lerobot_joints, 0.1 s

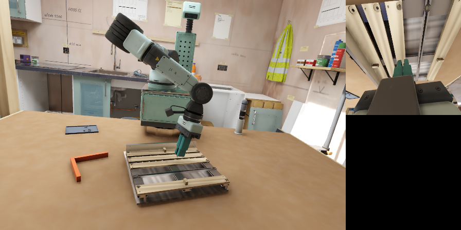R joints 30 75 63 118 -95 71 -26, 411 52 838, 9 -21 -97, 92 39 0, 6. Camera 1062 -43 1160, -96 8 -27, 5 99 11
{"j1.pos": 29.6, "j2.pos": 74.7, "j3.pos": 63.1, "j4.pos": 118.2, "j5.pos": -94.7, "j6.pos": 70.6, "j7.pos": -25.5, "grip.pos": 6}

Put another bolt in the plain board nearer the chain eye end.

{"j1.pos": 19.7, "j2.pos": 75.0, "j3.pos": 62.2, "j4.pos": 119.0, "j5.pos": -94.0, "j6.pos": 75.5, "j7.pos": -13.2, "grip.pos": 0}
